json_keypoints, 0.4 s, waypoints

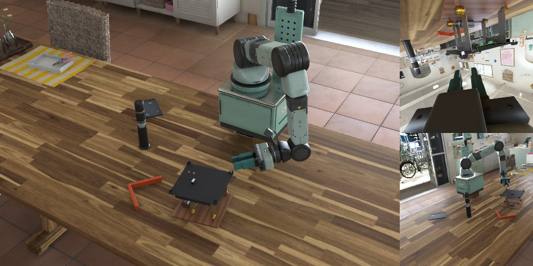R 383 125 153, 62 -76 -18, 77 63 0, 22. Camera 1577 808 1263, -67 -47 -58, -55 83 -4
{"arm": {"points": [308.2, 215.8, 175.0, 366.8, 111.2, 153.4, 399.4, 137.9, 153.4]}}

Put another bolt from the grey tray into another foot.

{"arm": {"points": [306.8, 218.2, 177.4, 365.4, 113.5, 155.9, 398.0, 140.3, 155.9]}}
